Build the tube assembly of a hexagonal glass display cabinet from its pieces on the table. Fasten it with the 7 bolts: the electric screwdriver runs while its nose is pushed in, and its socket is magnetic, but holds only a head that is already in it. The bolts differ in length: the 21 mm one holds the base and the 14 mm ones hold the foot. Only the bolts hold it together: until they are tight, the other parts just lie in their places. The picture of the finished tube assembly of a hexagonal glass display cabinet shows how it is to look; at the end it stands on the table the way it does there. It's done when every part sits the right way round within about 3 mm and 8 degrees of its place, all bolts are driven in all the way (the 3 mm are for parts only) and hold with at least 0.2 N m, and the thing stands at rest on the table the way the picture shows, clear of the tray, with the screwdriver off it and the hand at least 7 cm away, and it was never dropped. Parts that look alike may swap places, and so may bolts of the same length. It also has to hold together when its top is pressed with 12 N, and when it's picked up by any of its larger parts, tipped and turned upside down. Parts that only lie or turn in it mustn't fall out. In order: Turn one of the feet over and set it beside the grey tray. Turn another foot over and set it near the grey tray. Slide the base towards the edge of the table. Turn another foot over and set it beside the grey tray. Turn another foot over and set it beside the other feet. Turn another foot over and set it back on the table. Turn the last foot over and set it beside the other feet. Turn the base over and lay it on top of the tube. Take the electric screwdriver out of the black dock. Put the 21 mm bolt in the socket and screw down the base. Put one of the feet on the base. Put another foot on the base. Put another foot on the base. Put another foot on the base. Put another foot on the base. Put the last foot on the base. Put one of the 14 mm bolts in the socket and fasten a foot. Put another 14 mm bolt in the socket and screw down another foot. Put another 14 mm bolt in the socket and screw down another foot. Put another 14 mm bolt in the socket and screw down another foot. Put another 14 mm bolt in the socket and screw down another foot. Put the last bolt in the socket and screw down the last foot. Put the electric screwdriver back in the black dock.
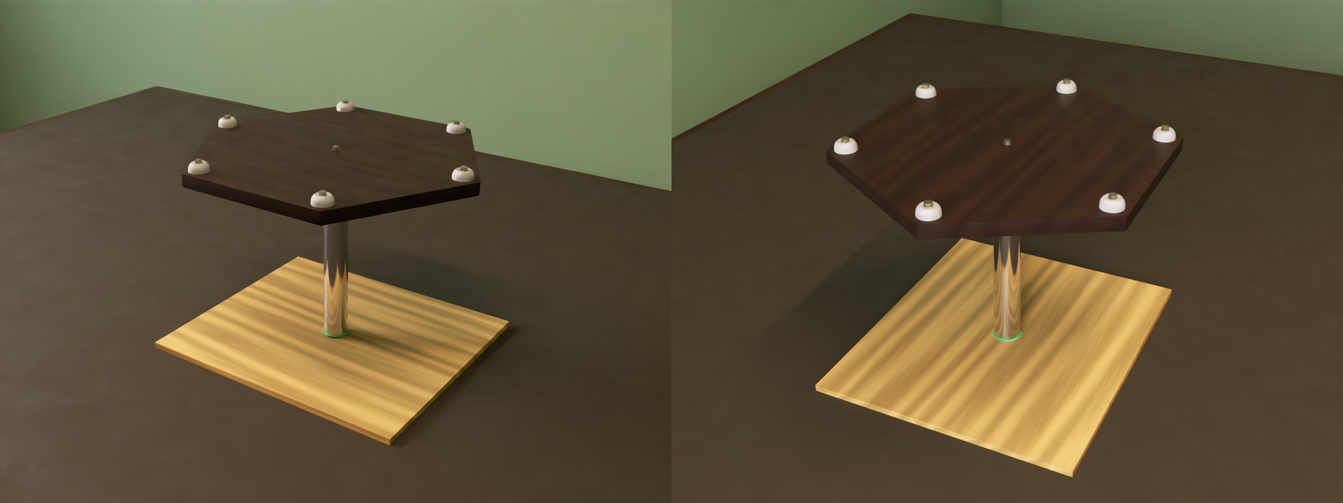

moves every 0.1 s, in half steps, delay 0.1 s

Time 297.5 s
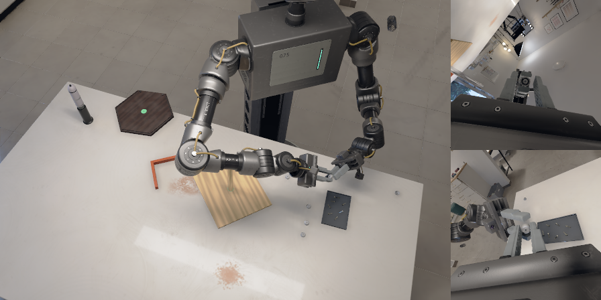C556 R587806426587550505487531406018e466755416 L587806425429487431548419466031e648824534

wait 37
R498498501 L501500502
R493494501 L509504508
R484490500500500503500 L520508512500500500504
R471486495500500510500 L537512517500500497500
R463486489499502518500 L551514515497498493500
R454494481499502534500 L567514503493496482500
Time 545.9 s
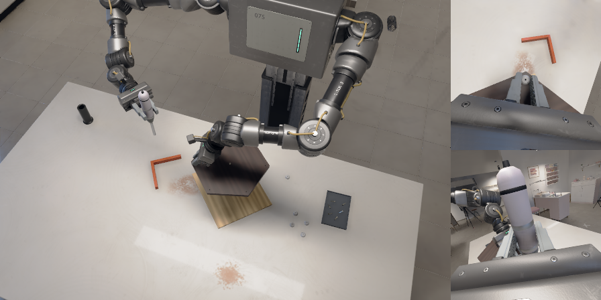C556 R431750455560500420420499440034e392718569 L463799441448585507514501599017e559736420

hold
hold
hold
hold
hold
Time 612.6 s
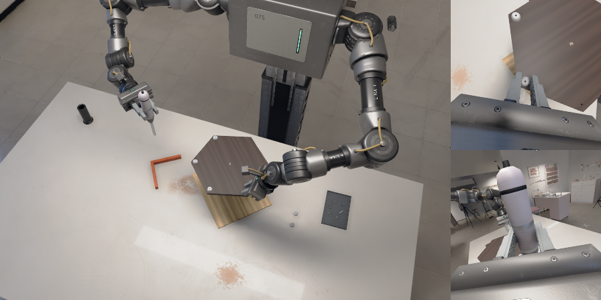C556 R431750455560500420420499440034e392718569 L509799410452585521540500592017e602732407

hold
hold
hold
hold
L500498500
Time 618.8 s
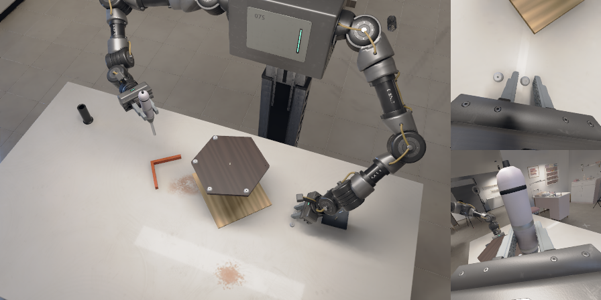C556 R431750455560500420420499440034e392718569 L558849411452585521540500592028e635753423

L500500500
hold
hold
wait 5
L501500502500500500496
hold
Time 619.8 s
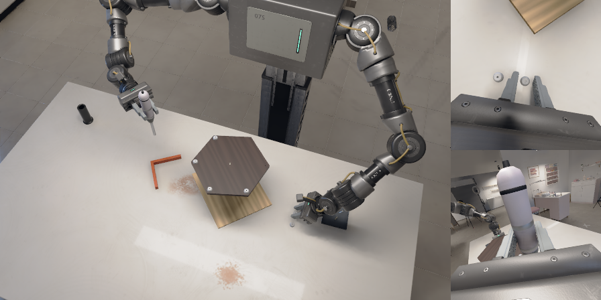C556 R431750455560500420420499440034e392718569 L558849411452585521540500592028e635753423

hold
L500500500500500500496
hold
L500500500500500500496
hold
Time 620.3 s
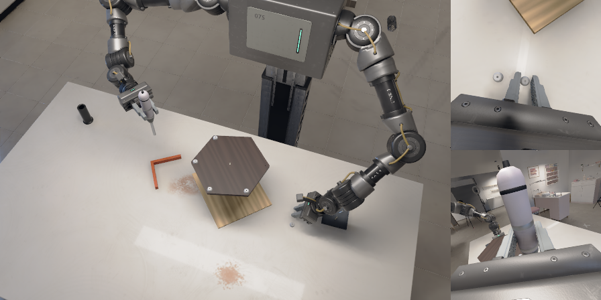C556 R431749455560500420420499440034e392718569 L558849411452585521540500592018e635753423

L500500500500500500496
hold
L500500500500500500496
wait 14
L501498502
L501492502
L502482499
L500468500
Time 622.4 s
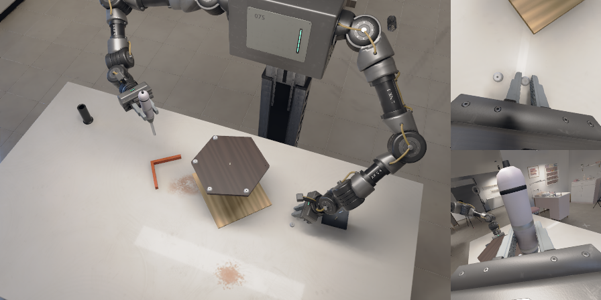C556 R431750455560500420420499440034e392718569 L558848411452585521540500592017e635753423

L500454503
L496434508500502500500
L490418513500506500500
L482406519500508500500
L474402529500510500500
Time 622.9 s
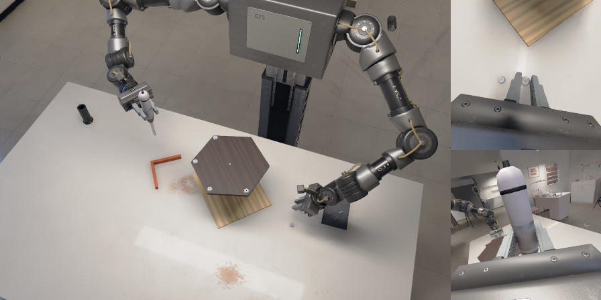C556 R431749455560500420420499440034e392718569 L557833413453586521542500591017e640746421

L471404531500510500500
L469404535502510499500
L468402536502512499500
L465400539500514500500
L461400544500516500500
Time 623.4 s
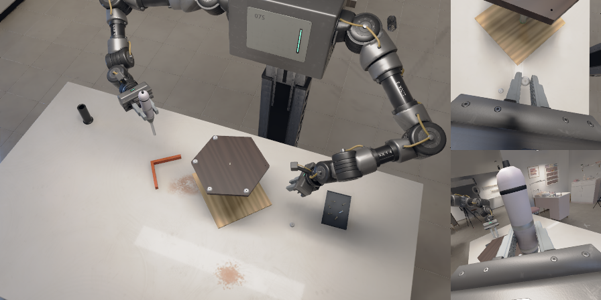C556 R431750455560500420420499440034e392718569 L549808421455586525550501587017e640736416

L461406550502516499500
L459416551502516499500
L456426554502516499500
L448434563501520502500
L444446571501522502500
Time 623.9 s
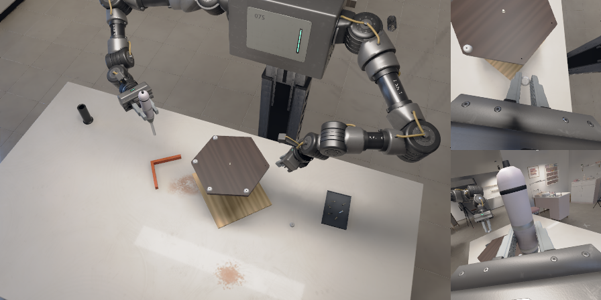C556 R431750455560500420420499440034e392718569 L539786433459586530561501579017e629727409

L441468576500524500500
L441490576502524499500e405498487
L441514573503522500500
L444534571503520503500
L453552563501516502500
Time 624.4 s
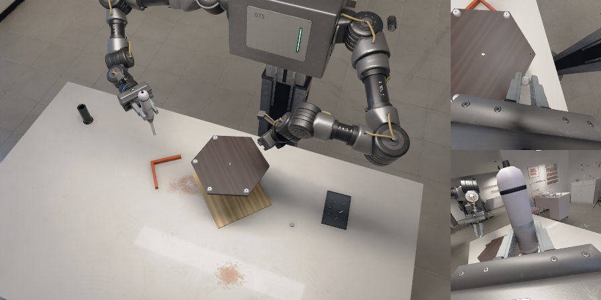C556 R431750455560500420420499440034e392717569 L524783452466586539575500566017e607726405

L465558549500512503500
L477552532
L486542521500502500500
L494530512500502500500
L496520508
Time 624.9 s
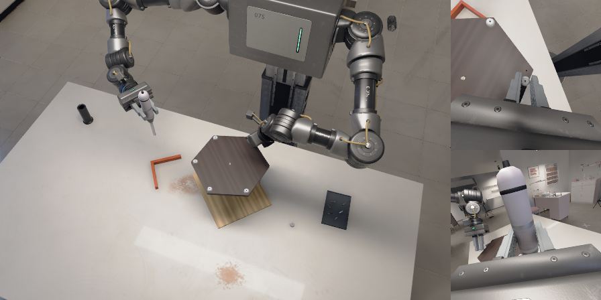C556 R431750455560500420420499440034e392717569 L517794461468585542580500560017e595737409

L500510503
hold
L500500500
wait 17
L501500502
L498500504
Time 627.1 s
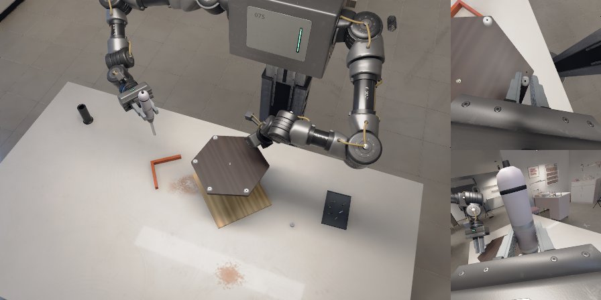C556 R431750455560500420420499440034e392717569 L516797462469585542581501559017e594739410

L496502508
L493502511
L493502511
L493502511
L496502511
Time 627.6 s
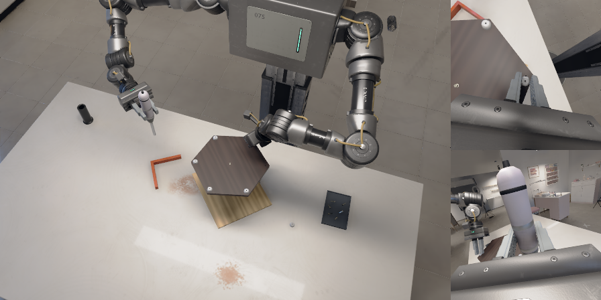C556 R431750455560500420420499440034e392717569 L514798464469585542581501559017e592739410

L496500511
L496502508
hold
L500504503
L501504502
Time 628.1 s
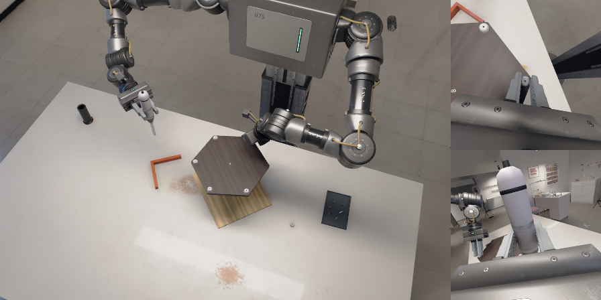C556 R431750455560500420420499440034e392717569 L513798466469585542581501559017e590740411

L500506500
L502506499
L501506502
L500500500
L501500502
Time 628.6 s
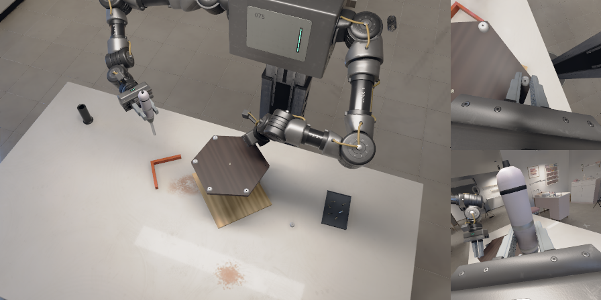C556 R431749455560500420420499440034e392717569 L513799466468585542581501559017e590741411

hold
hold
hold
hold
hold
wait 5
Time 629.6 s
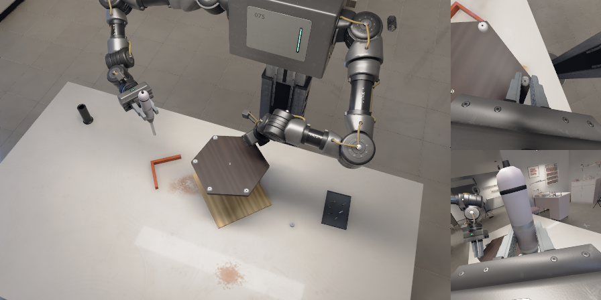C556 R431750455560500420420499440034e392717569 L513799466469585542581501559017e590741411

hold
hold
hold
hold
hold
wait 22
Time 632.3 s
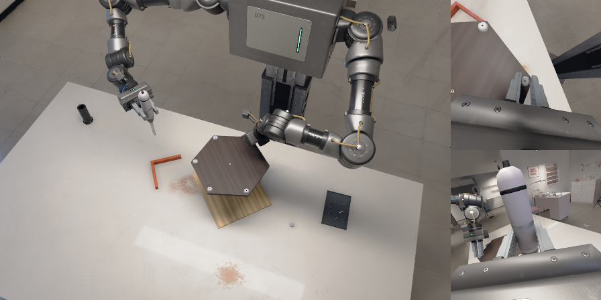C556 R431750455560500420420499440034e392717569 L513799466469585542581501559017e590741411

hold
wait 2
L500500500500500500514
L502500499500500500511
hold
hold
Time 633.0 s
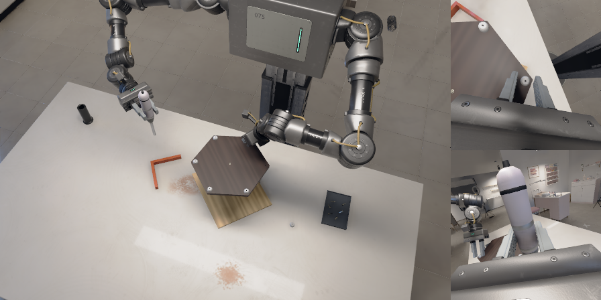C556 R431750455560500420420499440034e392717569 L513799466469585542581500559029e590741411

L501500502
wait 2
L501496502
L503490503500500500507
L504474499500498500500
L507458492500496500500
L514444473499492498500
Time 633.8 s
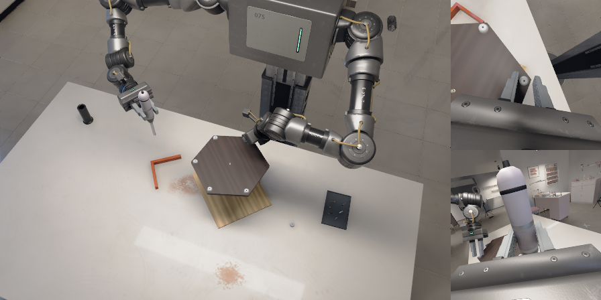C556 R431750455560500420420499440034e392717569 L514797466468585542580500560028e590740411

L523436456499486498500
L535442438499480498500
L545456425497474497500
L550480416497472497500
L552498409499470498500
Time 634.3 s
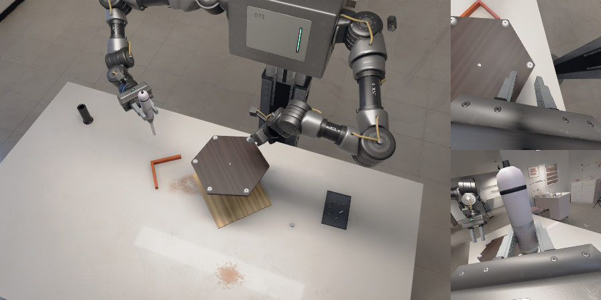C556 R431750455560500420420499440034e392717569 L520784454464586536571500570035e601729406

L554520408499468498500
L552536409499468498500
L548554413500472500500
L542568422498474501500
L539576430498476501500
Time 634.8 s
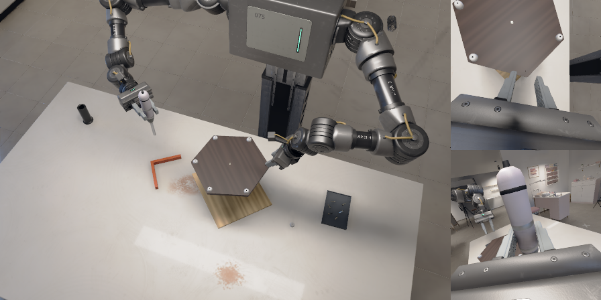C556 R431750455560500420420499440034e392717569 L533789431457587525550500586035e623729408

L537578437498478501500
L535582441498480501500
L534588444498480501500
L533594445500480503500
L529598451500482503500
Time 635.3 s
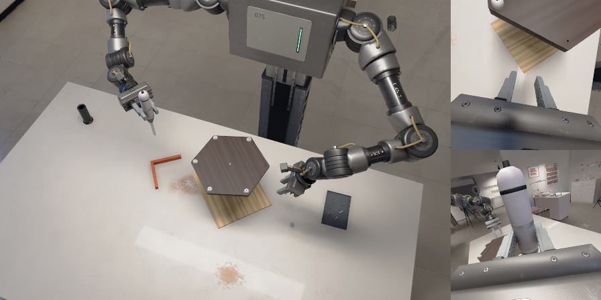C556 R431750455560500420420499440034e392717569 L542809415453587516533501594035e634738415

L528600452500484503500
L528598455500484503500
L524590460500486503500
L519580466498488501500
L513560474500490500500
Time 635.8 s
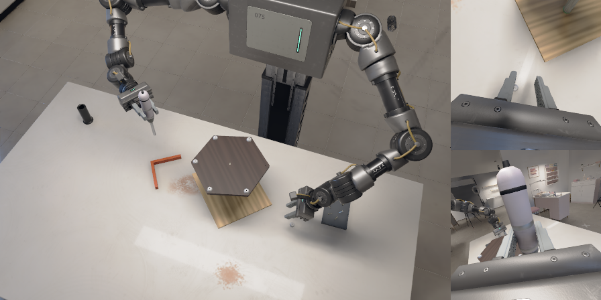C556 R431750455560500420420499440034e392717569 L549834403449585510520500598035e636748421

L509540482
L505522491498496501500
L502508496498498501500
hold
hold
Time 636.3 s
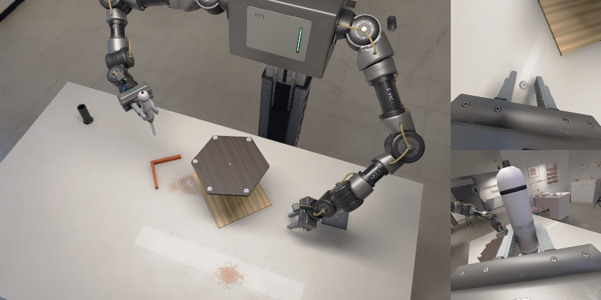C556 R431750455560500420420499440034e392717569 L551843399448585508515500599035e633753422

hold
hold
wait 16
L503500500500500500496
L506504501
L510506500
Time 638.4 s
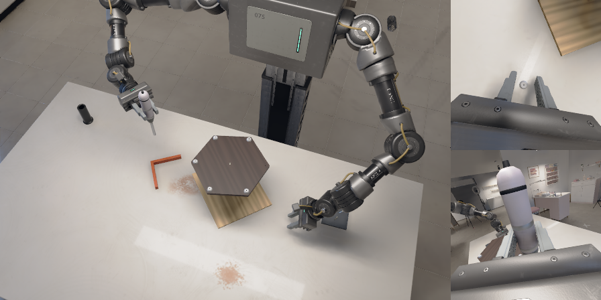C556 R431750455560500420420499440034e392717569 L551843399448585508515500599034e633753422

L510508500500500500497
L509508498
L506508501
L503508500
L500510500
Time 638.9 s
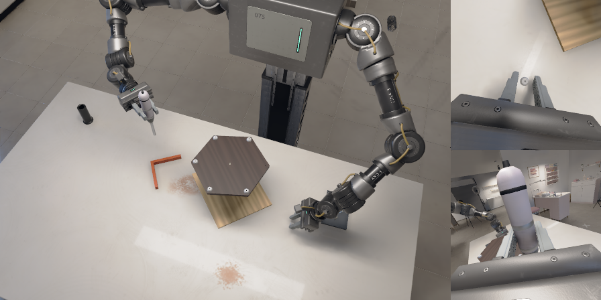C556 R431750455560500420420499440034e392717569 L553845399448585508515500599028e634753423

L500510500
L501510502
L503510500
L503510500
L501510502
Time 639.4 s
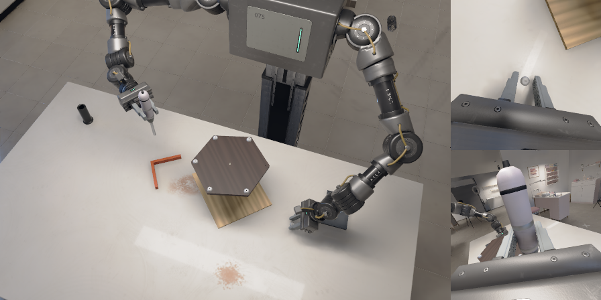C556 R431750455560500420420499440034e392717569 L553848399448585508515500599028e633754423

L500508503
L500506500
L500500500
hold
hold
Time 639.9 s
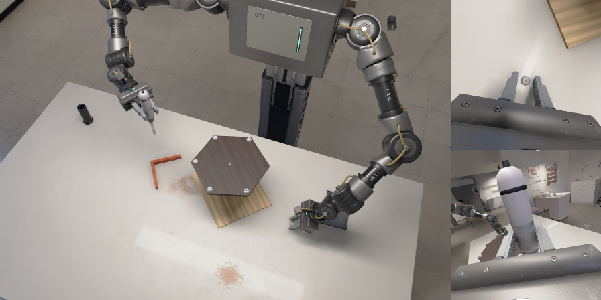C556 R431750455560500420420499440034e392717569 L554849399448585508515500599028e632755423

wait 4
L500498500
L500498500500500500496
hold
hold
L500498500500500500496
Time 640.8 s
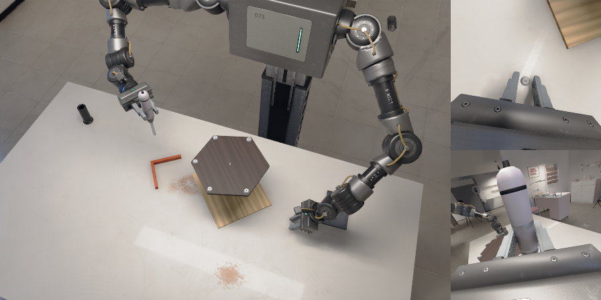C556 R431750455560500420420499440034e392717569 L553849399448585508515500599024e632755423

hold
L500500500500500500496
L501500502
L501500502500500500496
hold
L500500500500500500496
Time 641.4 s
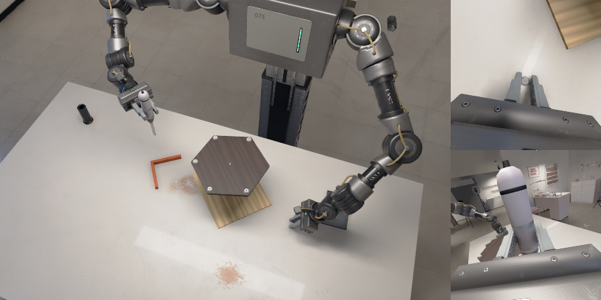C556 R431750455560500420420499440034e392717569 L553848399449585508515500599017e632755423

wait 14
L501496502
L501488502
L501474502
L500460503
L498442507500504500500
L494424512500506500500
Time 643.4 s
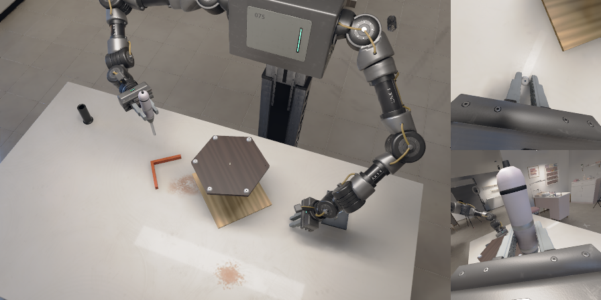C556 R431750455560500420420499440034e392717569 L553844399449585507515500599017e634752423

L488414520500510500500
L484410528500514500500
L479410535502516499500
L474406541502518499500
L471406547502520499500
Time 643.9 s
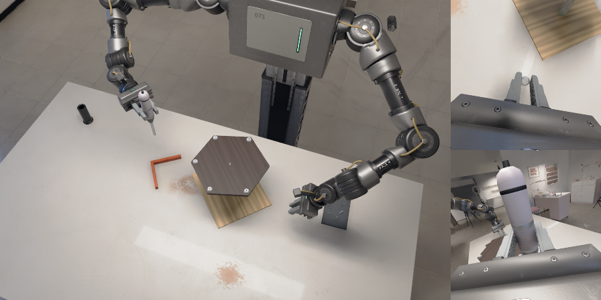C556 R431750455560500420420499440034e392717569 L550823404450586511523501597017e639743419

L469408548502522499500
L466412553502526499500
L462414559500528500500
L459424564501530502500
L459440567501530502500
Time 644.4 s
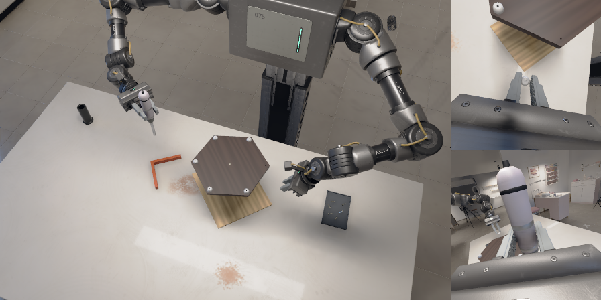C556 R431750455560500420420499440034e392717569 L542800417453586521542501591017e634734413

L459466564503530500500
L462490559503526500500
L470512545501518502500
L480526529
L490528516501502502500
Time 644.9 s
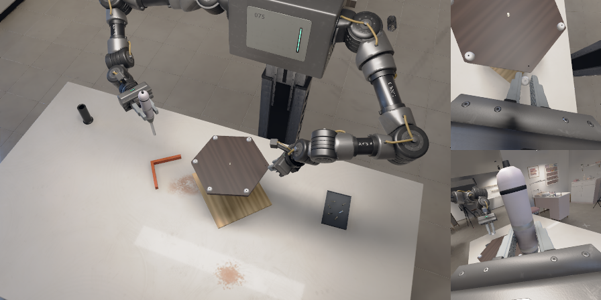C556 R431750455560500420420499440034e392717569 L533793431459585532561500579017e622732409

L493520508
L497512503
hold
L500500500
hold
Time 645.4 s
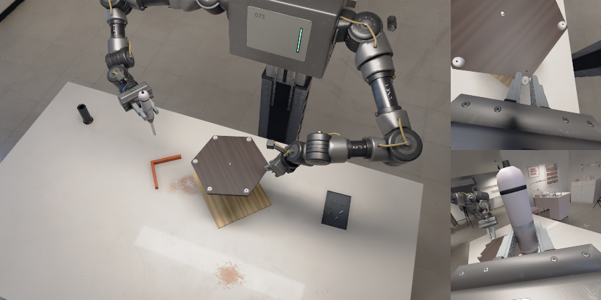C556 R431750455560500420420499440034e392717569 L531798434459585533562500578017e620736410

hold
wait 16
L500500503
L497500505
L492500506
L491500508
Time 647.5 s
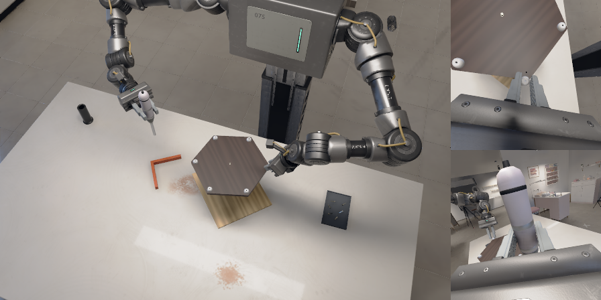C556 R431750455560500420420499440034e392717569 L530798434459585532562500578017e620736410

L489500509
L490500510
L492500509
L491500508
L494502505
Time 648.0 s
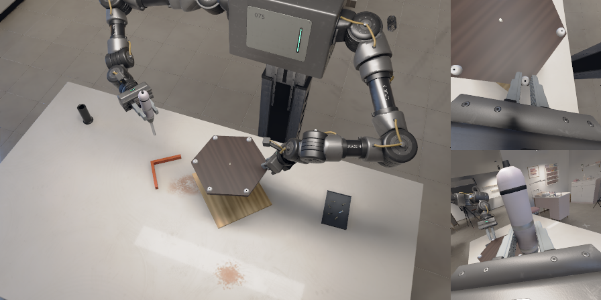C556 R431750455560500420420499440034e392717569 L528798436459585532562500578017e618737410

L498504504
L500506503
L501506502
L500506500
L500500500
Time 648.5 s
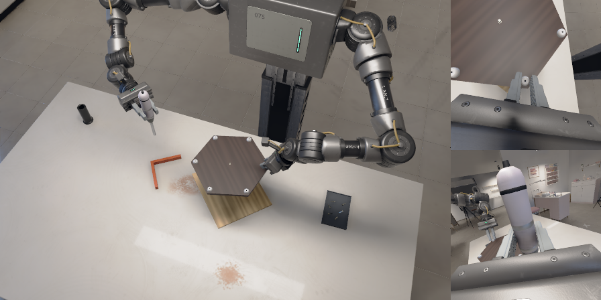C556 R431749455560500420420499440034e392717569 L527799437458585532562500578017e616738410

hold
hold
hold
hold
hold
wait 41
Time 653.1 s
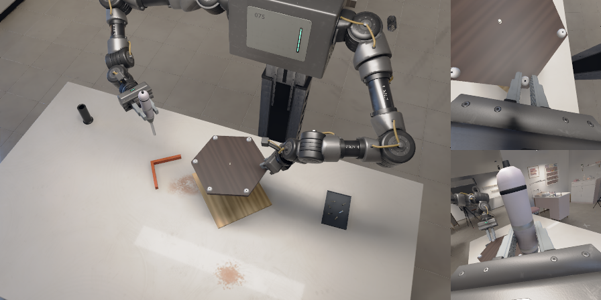C556 R431750455560500420420499440034e392717569 L527799437459585532562500578017e616738410

hold
hold
hold
hold
hold
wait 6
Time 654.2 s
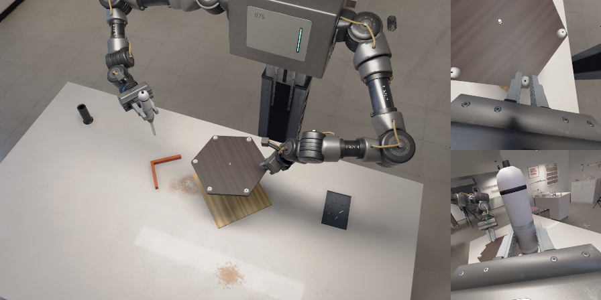C556 R431750455560500420420499440034e392717569 L527799437459585532562500578017e616738410

hold
hold
hold
L503500500500500500515
L503500500500500500511
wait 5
L500498500
L500494500
L501488502
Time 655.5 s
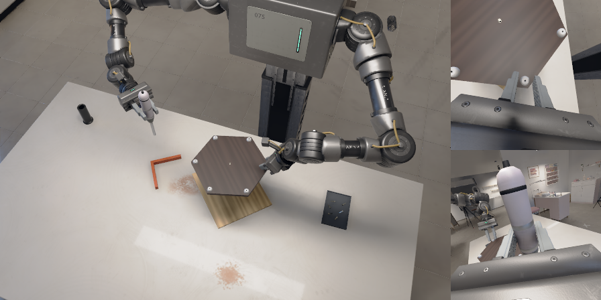C556 R431750455560500420420499440034e392717569 L527799437459585532562500578028e617738410

L504478502500498500503
L507468502502494496500
L514466504507484492500
L525470508511472486496
L537480511515460480500
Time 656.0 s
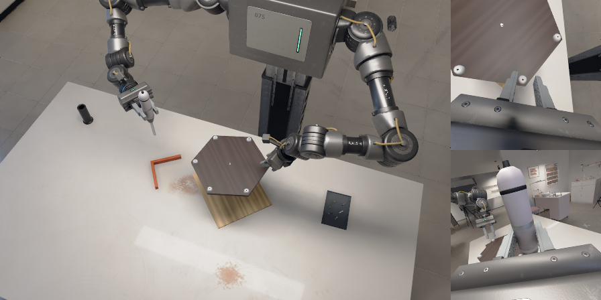C556 R431750455560500420420499440034e392717569 L528793437459585532558498581031e617734409

L547492514518450475500e529478497
L553504514520442474500e533474499
L553510514520440474500
L551512513520438474500
L550512511520440474500
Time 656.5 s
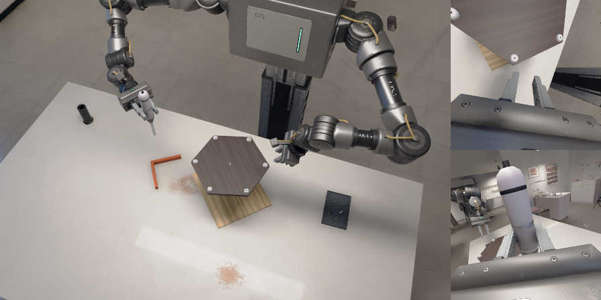C556 R431749455560500420420499440034e392717569 L539792440463589528515476596027e624729409

L549512507520438474503
L548514505518438475500e531494506
L547516504517438476500e528478503
L542516502515440477496
L543516499515440477500
